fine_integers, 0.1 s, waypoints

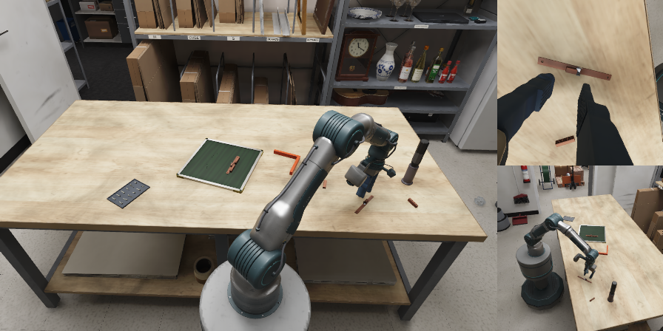R 440 -423 48, -13 12 -98, -71 68 18, 40. Base. Camera -472 14 926, 77 2 -63, 3 -100 1
44010,-42314,4847,11957,-28133,-2570,3957,0,0,0

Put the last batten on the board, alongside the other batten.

43812,-42497,4697,12001,-28072,-2594,4257,1,-69,-4
